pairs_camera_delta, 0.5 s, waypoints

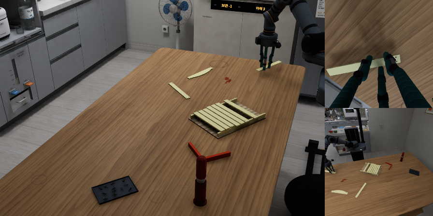R 606 -246 2243, 2 87 49, -38 46 -80, 36. Base. Camera 945, -2 -87 -49

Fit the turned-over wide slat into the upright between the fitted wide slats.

position x=-25 y=+1 z=-67 rotation rx=-0.2 ry=-8.4 rz=-4.8 grip=-5
